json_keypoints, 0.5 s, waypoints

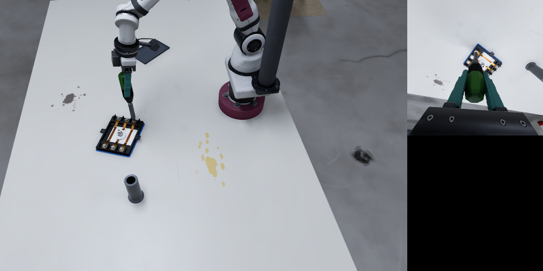R 399 49 936, 19 4 -98, -17 99 1, 34. Camera 275 837 1661, -10 -61 -78, -99 15 1
{"arm": {"points": [375.9, 44.1, 1053.7, 403.4, 22.0, 935.9, 394.3, 75.2, 936.1]}}

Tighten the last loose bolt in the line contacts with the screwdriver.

{"arm": {"points": [375.4, 44.8, 1044.6, 400.1, 39.5, 926.8, 396.8, 59.2, 927.0]}}
